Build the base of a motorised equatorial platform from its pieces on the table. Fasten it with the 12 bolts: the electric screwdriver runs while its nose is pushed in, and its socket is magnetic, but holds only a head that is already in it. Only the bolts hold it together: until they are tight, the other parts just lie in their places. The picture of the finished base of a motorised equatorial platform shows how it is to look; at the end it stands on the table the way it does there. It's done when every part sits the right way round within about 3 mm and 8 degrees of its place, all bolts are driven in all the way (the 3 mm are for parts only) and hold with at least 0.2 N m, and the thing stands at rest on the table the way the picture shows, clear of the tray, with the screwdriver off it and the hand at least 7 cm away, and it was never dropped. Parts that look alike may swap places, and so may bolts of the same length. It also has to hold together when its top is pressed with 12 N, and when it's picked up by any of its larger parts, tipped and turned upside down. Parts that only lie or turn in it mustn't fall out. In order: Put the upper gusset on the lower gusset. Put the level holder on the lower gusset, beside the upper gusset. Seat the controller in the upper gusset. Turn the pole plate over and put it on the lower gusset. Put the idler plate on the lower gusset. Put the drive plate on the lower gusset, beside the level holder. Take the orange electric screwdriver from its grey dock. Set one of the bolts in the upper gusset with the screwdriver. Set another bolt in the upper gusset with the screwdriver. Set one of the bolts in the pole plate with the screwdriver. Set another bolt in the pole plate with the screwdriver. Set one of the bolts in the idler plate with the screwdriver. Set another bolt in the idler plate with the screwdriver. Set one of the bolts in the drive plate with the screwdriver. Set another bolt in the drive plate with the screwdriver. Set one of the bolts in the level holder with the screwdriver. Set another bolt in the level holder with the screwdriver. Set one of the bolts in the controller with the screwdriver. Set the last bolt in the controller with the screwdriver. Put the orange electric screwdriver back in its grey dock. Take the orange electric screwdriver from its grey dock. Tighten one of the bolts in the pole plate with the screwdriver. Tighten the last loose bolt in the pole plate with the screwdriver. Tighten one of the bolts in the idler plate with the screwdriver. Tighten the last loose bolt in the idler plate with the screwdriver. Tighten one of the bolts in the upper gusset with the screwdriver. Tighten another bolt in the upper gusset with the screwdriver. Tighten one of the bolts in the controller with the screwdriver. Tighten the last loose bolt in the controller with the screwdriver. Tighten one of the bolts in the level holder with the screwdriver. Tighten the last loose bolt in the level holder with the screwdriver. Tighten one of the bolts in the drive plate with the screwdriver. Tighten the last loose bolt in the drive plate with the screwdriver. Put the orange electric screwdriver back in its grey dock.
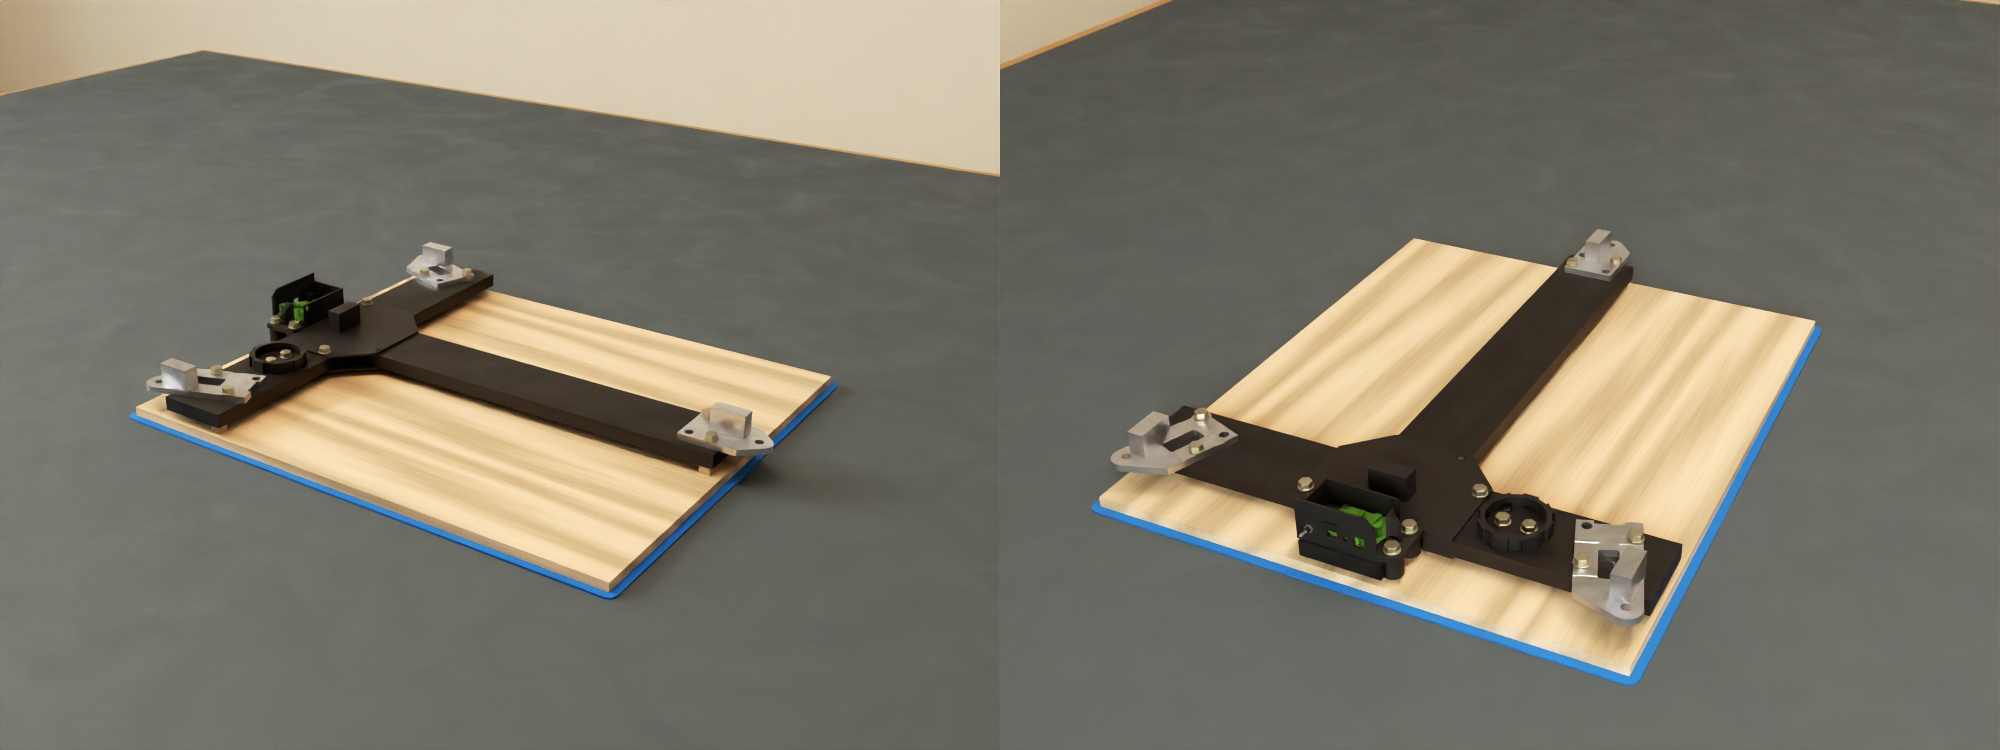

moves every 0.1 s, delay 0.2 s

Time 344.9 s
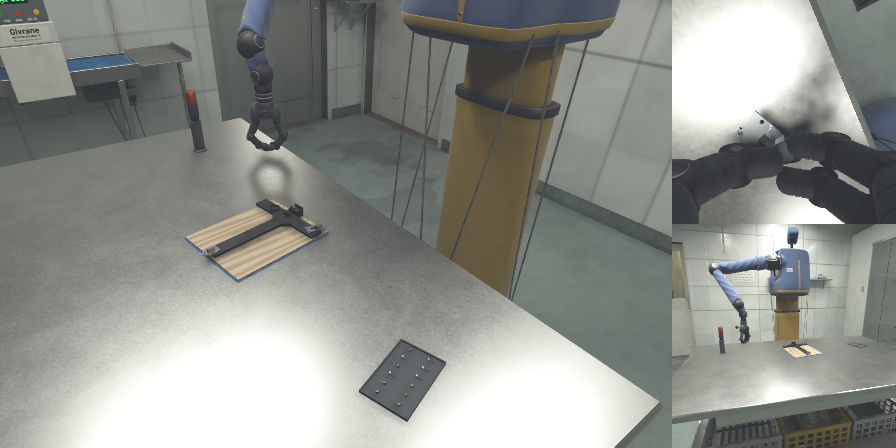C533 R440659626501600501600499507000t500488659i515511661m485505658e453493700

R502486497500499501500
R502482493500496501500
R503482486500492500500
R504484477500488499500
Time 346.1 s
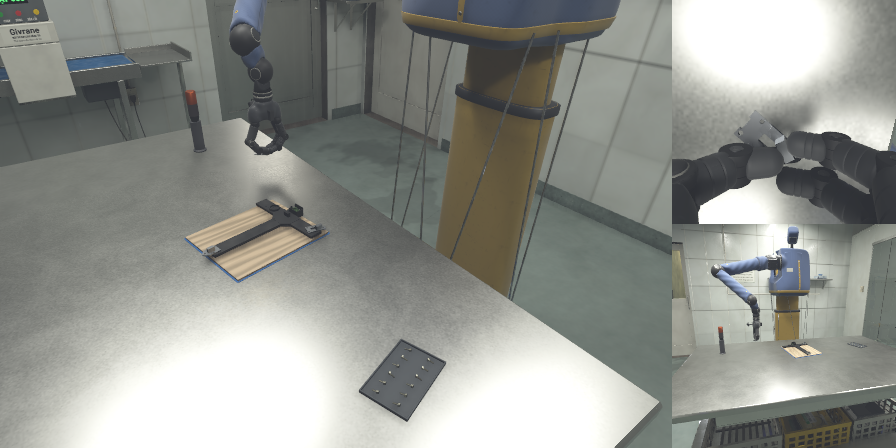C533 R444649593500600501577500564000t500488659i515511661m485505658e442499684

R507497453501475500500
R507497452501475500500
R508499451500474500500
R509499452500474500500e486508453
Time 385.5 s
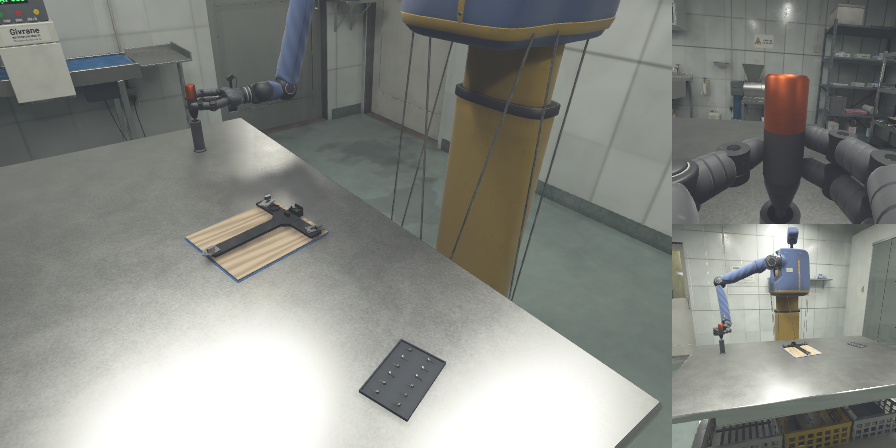C533 R376618636415500448448500585029t500473676i515524678m485525678e478516714

R501465499
R501465499
R502467497
R505470493
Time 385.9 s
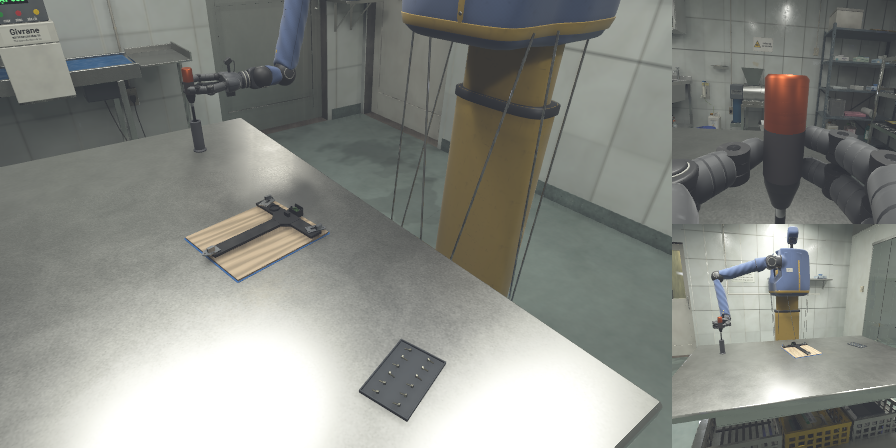C533 R376605636414500448448500586029t500473676i515524678m485525678e476506717

R510475486
R515480480
R517486476
R516491476
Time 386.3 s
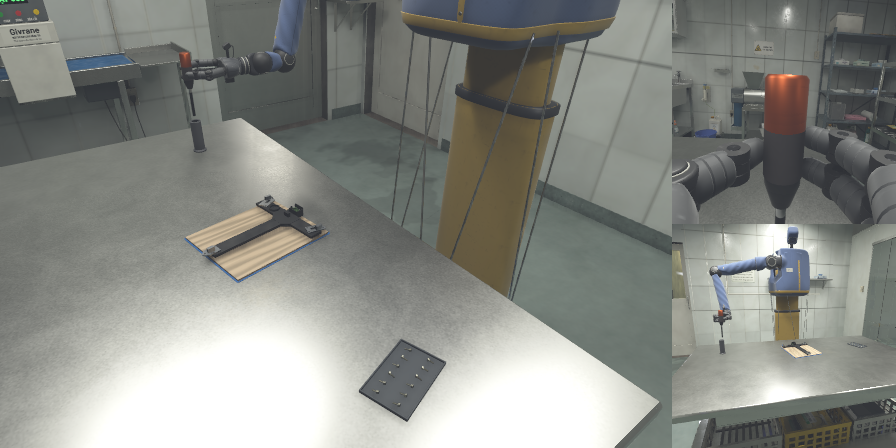C533 R378593633415500448448500585029t500473676i515524678m485525678e475495719

R513495480
R510497486
R506497492
R503497497
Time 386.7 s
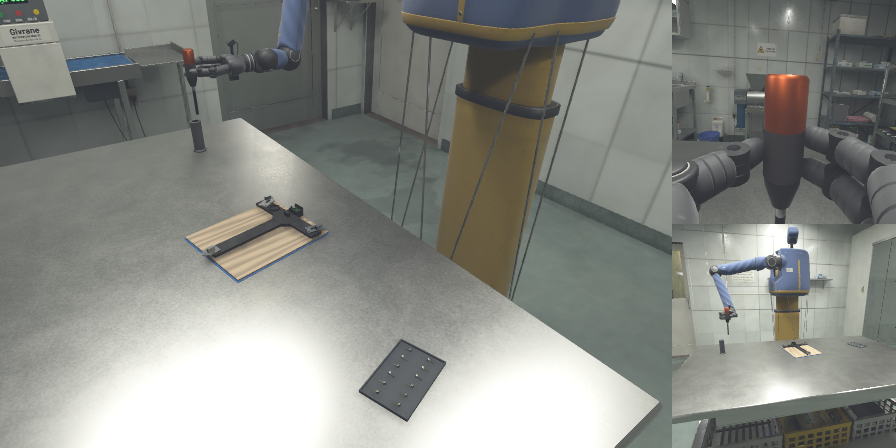C533 R384590623414500448448500586029t500473676i515524678m485525678e475495719

hold
hold
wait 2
B500503500
B500512500
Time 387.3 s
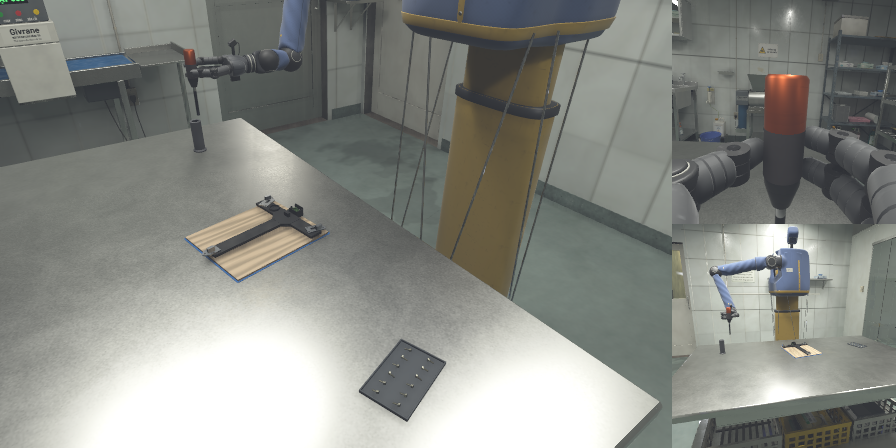C533 R385590621415500448448500585029t500473676i515524678m485525678e475496719

B500523500
B501534500
B501544500
B501553500
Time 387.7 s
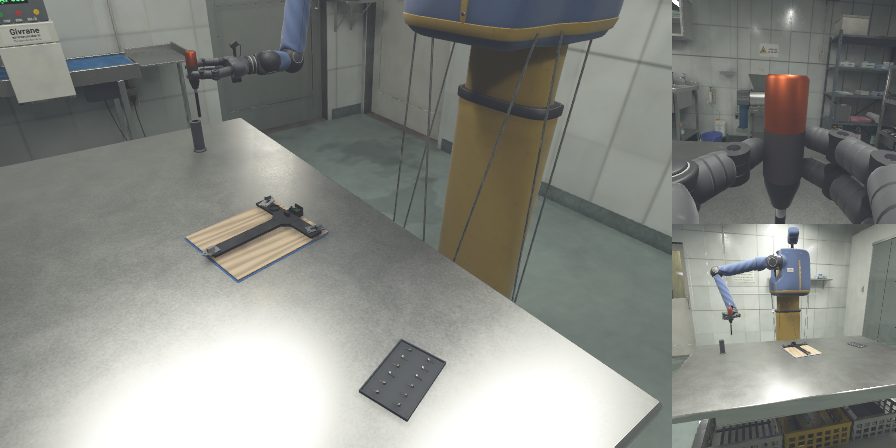C533 R387590617415500448448501585029t500473676i515524678m485525678e478496714

B501560500
B501563500
B501564500
B500564500
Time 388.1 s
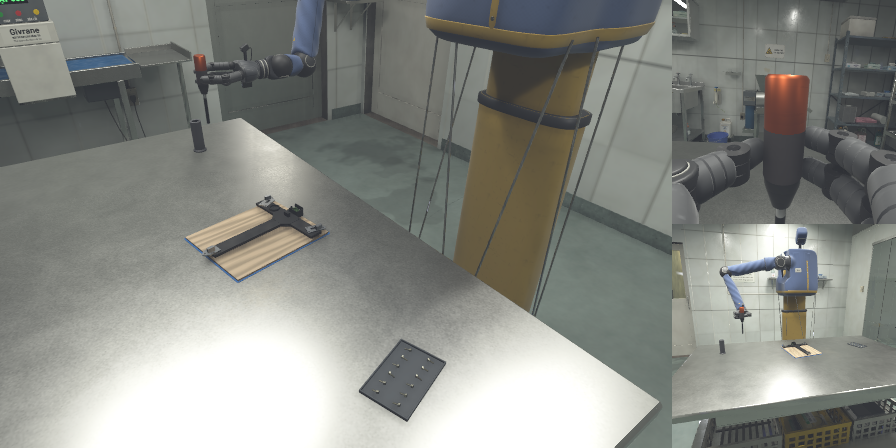C533 R402589595415500448448500585029t500473676i515524678m485525678e494496690

B500562500
B501557500
B501549500
B501541500
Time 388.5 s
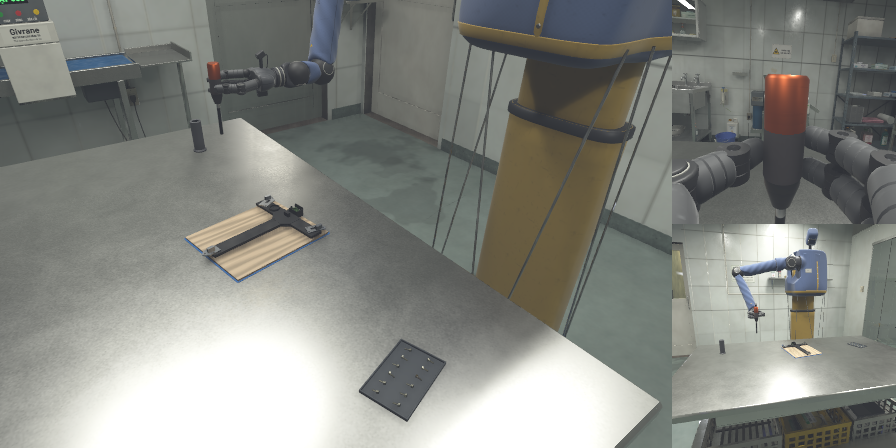C533 R418589572415500448448500585029t500473676i515524678m485525678e509496668

B500531500
B500519500
hold
hold
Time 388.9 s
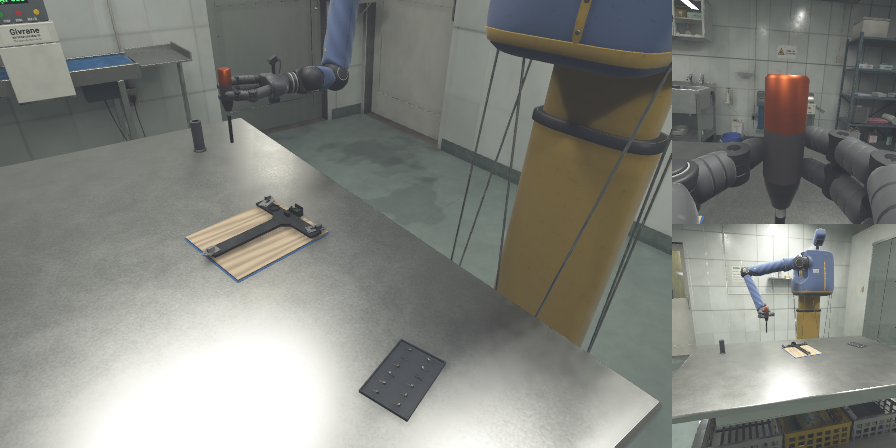C533 R426589560415500448448500585029t500473676i515524678m485525678e516496657

hold
hold
hold
hold
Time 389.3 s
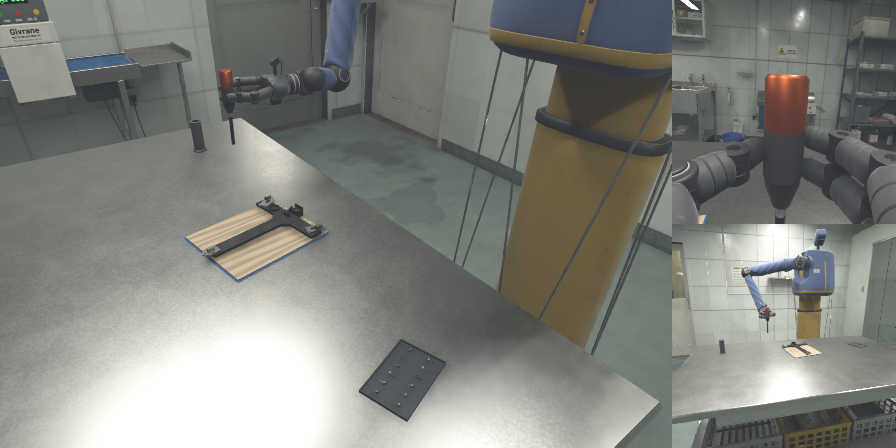C533 R426590559415500448448501585029t500473676i515524678m485525678e516496656

hold
hold
hold
hold
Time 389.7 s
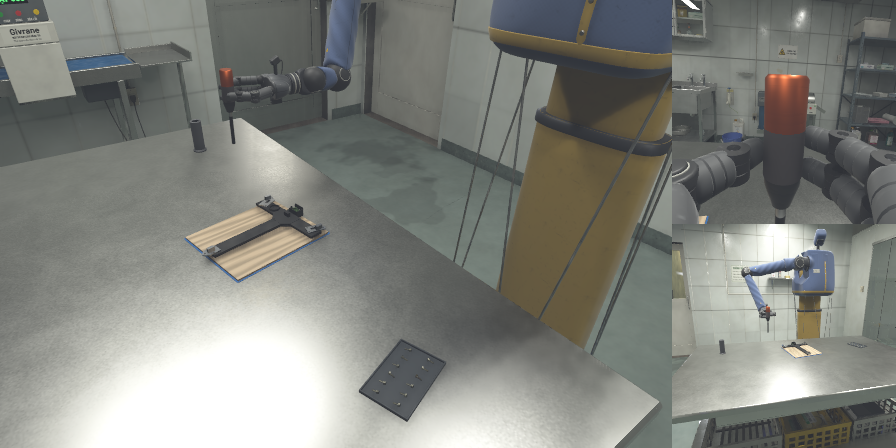C533 R427589558415500448448500585029t500473676i515524678m485525678e516496656

hold
hold
hold
hold
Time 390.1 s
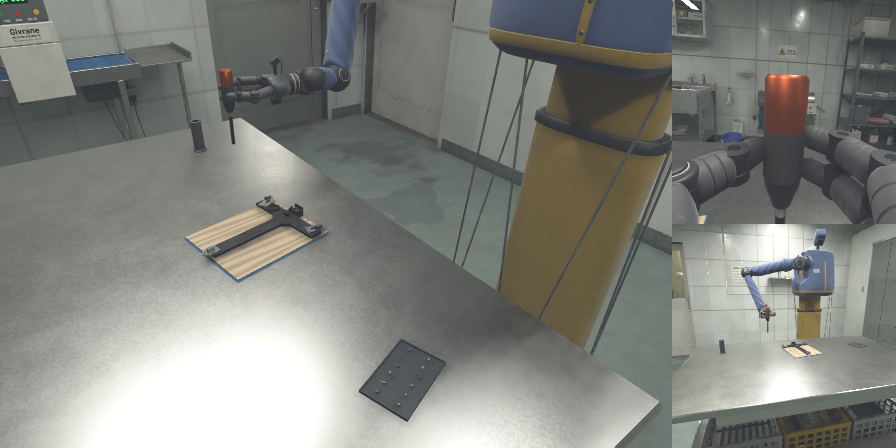C533 R427590559415500448448500585029t500473676i515524678m485525678e516496656

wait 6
Ri500484494
hold
hold
hold
hold
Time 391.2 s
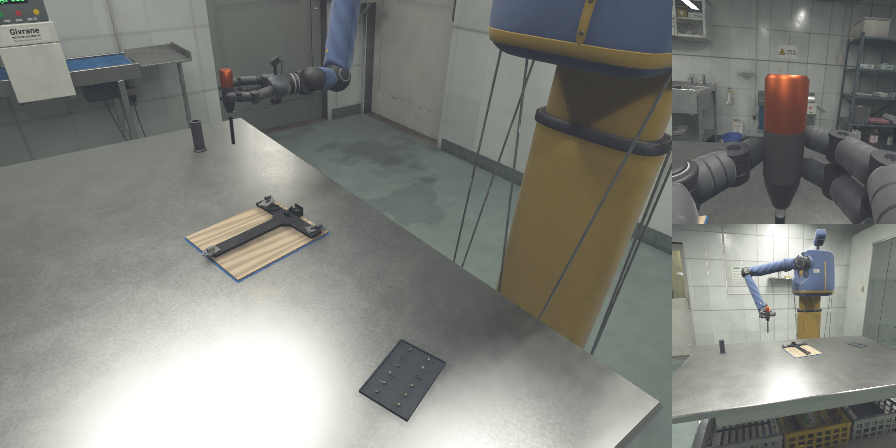C533 R427590559415500448448500585029t500473676i515524677m485525678e516496656

Rm500483495
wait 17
Rm500482494
hold
hold
hold
hold
hold
hold
hold
hold
Ri500484495
hold
hold
hold
hold
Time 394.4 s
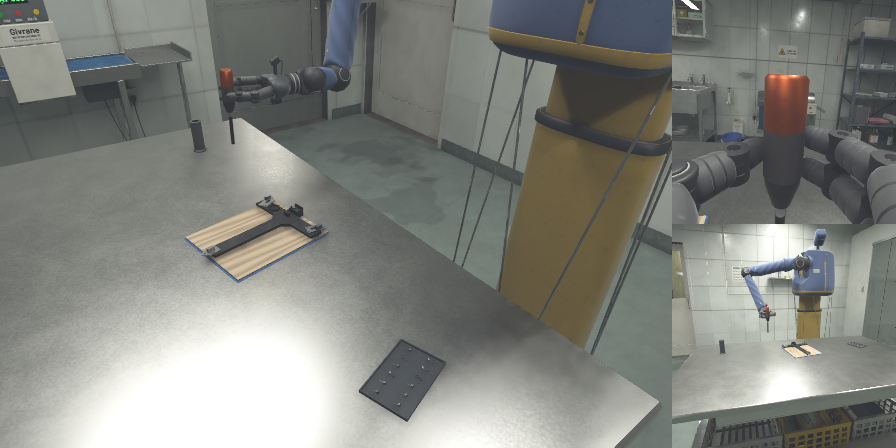C533 R427590559415500448448500585029t500473676i515524678m485525678e516496656

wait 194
R503498496501500500500
R506499492502499500500
R510500485503499500500m500481493
R515501479504498500500
R519502470506497501500
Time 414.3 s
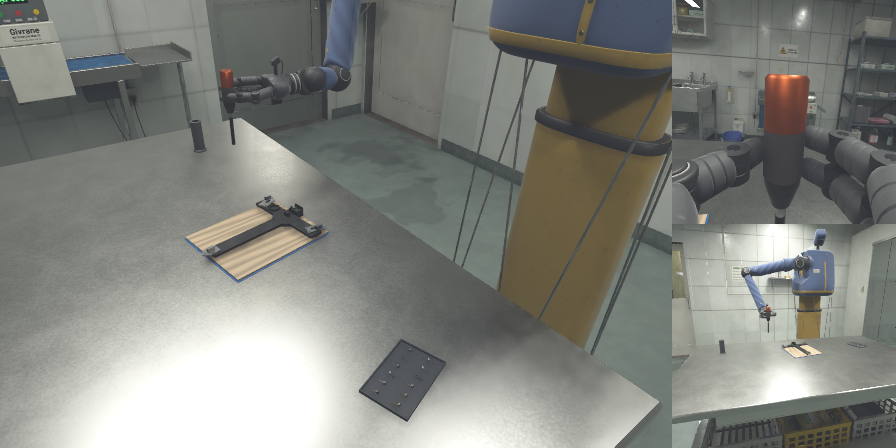C533 R427590557415501447447499585029t500473676i515524678m485525678e516496656

R523502463508497501500
R525504459509497500500m500482494
R526506458509496500500
R526507458509496500500
